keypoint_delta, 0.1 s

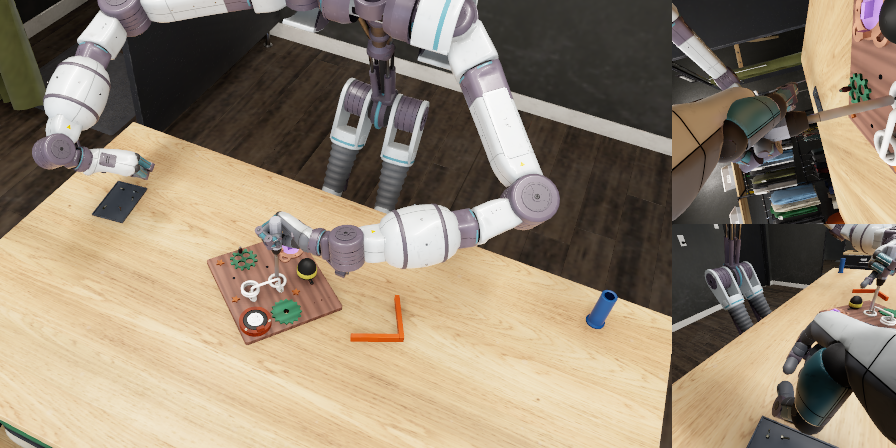R -485 1271 1387, 18 82 54, 98 -9 -18, 3, tips 24 41 133, 27 75 135, 9 55 93. L -144 1212 1071, -92 33 -23, 28 13 -95, 0, tips 84 -118 98, 31 -42 81, 7 -45 71. Base. Camera 2149, 4 72 69, 100 -5 0

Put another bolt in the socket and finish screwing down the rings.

R494501515480511483472513490t500501500i500500500m500500500 L500499500500501500500501500t500500500i500497497m501496497 B500500500
